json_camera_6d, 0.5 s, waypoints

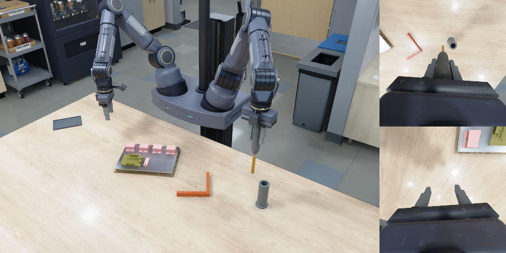R -383 -60 1675, 2 84 55, -4 55 -83, 60. L 233 43 1237, -1 85 53, 81 32 -50, 31. Base. Camera 1007, -2 -84 -54
{"right": {"position": [-0.383, -0.060, 1.675], "rotation": [0.999, 0.007, -0.041, -0.037, 0.549, -0.835], "gripper": 0.060}, "left": {"position": [0.233, 0.043, 1.237], "rotation": [0.589, -0.425, 0.687, 0.808, 0.316, -0.497], "gripper": 0.031}, "base": [0.000, 0.000, 0.000]}

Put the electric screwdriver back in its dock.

{"right": {"position": [-0.383, -0.060, 1.675], "rotation": [0.999, 0.006, -0.041, -0.037, 0.549, -0.835], "gripper": 0.060}, "left": {"position": [0.273, 0.043, 1.200], "rotation": [0.555, -0.434, 0.709, 0.832, 0.288, -0.475], "gripper": 0.000}, "base": [0.000, 0.000, 0.000]}
